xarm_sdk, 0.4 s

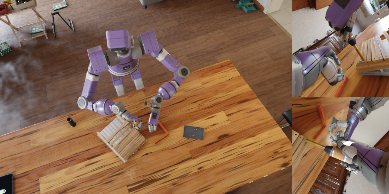R 583 -92 960, 91 -17 -37, 16 99 -4, 0, tips 66 96 79, 21 31 75, 5 28 62, -11 27 54. L 555 7 866, 40 -23 -89, -77 44 -46, 3, tips 17 -34 107, 18 -60 107, 6 -43 74, -10 -40 66. Base. Camera 1222 -160 2397, -52 12 -84, 34 94 -7
right.set_servo_cartesian([583.3, -91.5, 960.4, -173.8, 68.0, 176.4])
right.set_gripper_position(0)
right.move_thumb(65.8, 95.6, 78.7)
right.move_index(21.2, 31.1, 74.9)
right.move_middle(5.1, 28.0, 61.7)
right.move_ring(-11.4, 27.1, 54.0)
left.set_servo_cartesian([555.1, 7.1, 866.1, -152.9, 0.0, -119.9])
left.set_gripper_position(23)
left.move_thumb(17.4, -34.1, 106.6)
left.move_index(18.1, -60.0, 107.4)
left.move_middle(6.1, -43.3, 73.9)
left.move_ring(-10.0, -40.3, 65.9)
base.move(0.0, 0.0, 0.0)

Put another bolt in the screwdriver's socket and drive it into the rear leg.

right.set_servo_cartesian([583.6, -92.1, 956.4, -173.4, 68.2, 176.6])
right.move_thumb(64.4, 95.5, 79.9)
right.move_index(20.9, 31.5, 69.4)
right.move_middle(5.7, 30.2, 59.1)
right.move_ring(-11.5, 29.7, 50.2)
left.set_servo_cartesian([555.4, 7.0, 865.9, -152.9, 0.0, -119.9])
left.move_thumb(17.4, -34.2, 106.6)
left.move_index(17.5, -59.9, 107.2)
left.move_middle(5.8, -43.2, 73.3)
left.move_ring(-10.0, -40.1, 65.5)
